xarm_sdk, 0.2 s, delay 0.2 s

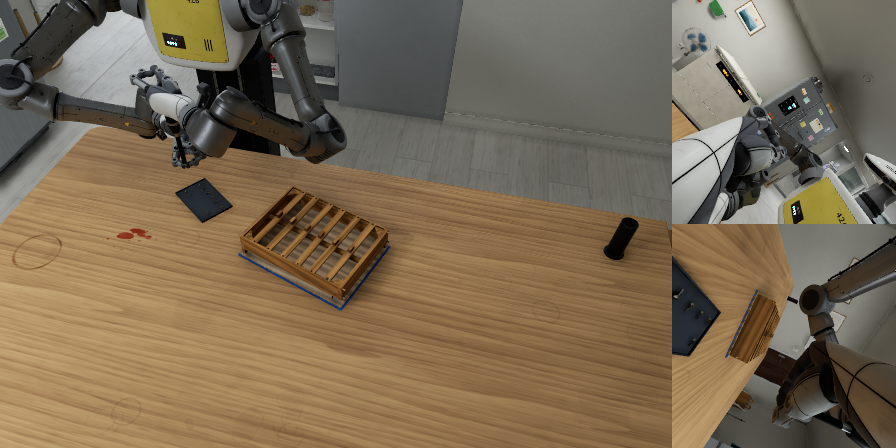R 501 140 936, 93 28 -22, -28 96 5, 0, tips 19 44 122, 20 55 123, 7 49 68, -11 46 60. L 434 118 1161, -94 -32 10, -32 95 -1, 0, tips 25 -82 121, 26 -86 104, 5 -34 65, -13 -34 61. Base. Camera 1395 764 1816, -66 -18 -73, -25 97 -1
right.set_servo_cartesian([501.0, 139.6, 936.1, 168.6, 76.8, -174.9])
right.set_gripper_position(0)
right.move_thumb(18.6, 44.2, 122.4)
right.move_index(19.7, 55.3, 123.0)
right.move_middle(7.1, 48.8, 68.1)
right.move_ring(-11.0, 46.2, 60.5)
left.set_servo_cartesian([434.3, 117.8, 1161.4, -5.6, -84.2, 24.3])
left.set_gripper_position(0)
left.move_thumb(24.9, -81.8, 120.8)
left.move_index(25.8, -86.4, 103.8)
left.move_middle(5.0, -34.4, 64.8)
left.move_ring(-12.7, -33.7, 61.4)
base.move(0.0, 0.0, 0.0)

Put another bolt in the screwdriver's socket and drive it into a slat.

right.set_servo_cartesian([501.5, 140.0, 939.5, 168.6, 76.8, -174.9])
right.move_thumb(17.6, 50.2, 120.3)
right.move_index(20.7, 49.7, 120.0)
right.move_middle(7.0, 48.4, 68.6)
right.move_ring(-11.0, 46.2, 60.4)
left.set_servo_cartesian([434.1, 117.9, 1161.7, -5.8, -84.6, 24.5])
left.move_thumb(28.2, -95.3, 109.7)
left.move_index(24.9, -80.1, 103.8)
left.move_middle(5.2, -39.2, 60.2)
left.move_ring(-12.7, -36.5, 59.0)
base.move(0.0, -0.2, 0.0)
